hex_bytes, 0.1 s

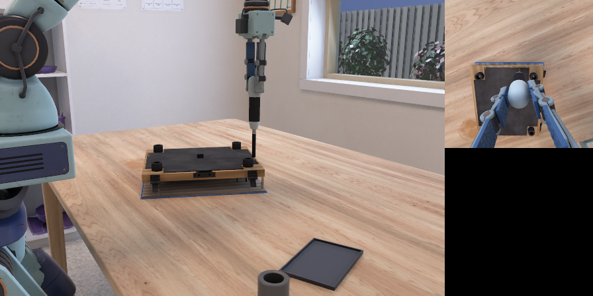R 85 106 1155, -1 100 0, 39 1 -92, 35. Base. Camera 375, 0 24 97, 100 1 0

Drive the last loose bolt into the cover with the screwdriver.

8087F1807800800800D0B800800800
